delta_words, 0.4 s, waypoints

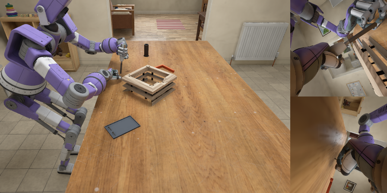R -165 623 1177, 78 39 48, -54 4 84, 0, tips 18 39 106, 19 51 108, 7 43 69, -10 41 62. L -101 458 1159, 72 5 -69, 68 16 72, 0, tips 36 -64 103, 20 -37 68, 5 -36 68, -10 -33 63. Base. Camera 638, 0 56 83, 100 -1 0

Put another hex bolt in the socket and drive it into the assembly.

R down 1 near 1 open 1t500501500i500498499m500500500r500500499 L left 1 down 2 near 1 tipaway 0t498498499i501492490m501491490r500490489 B500500500
